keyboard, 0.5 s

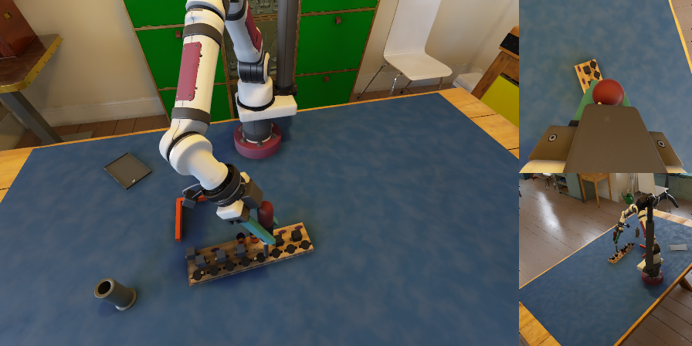R 9 450 224, 49 87 -9, -17 0 -99, 30. Camera 614, -2 77 64, 100 3 0

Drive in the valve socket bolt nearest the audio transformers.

> d1 r1 w1 x30
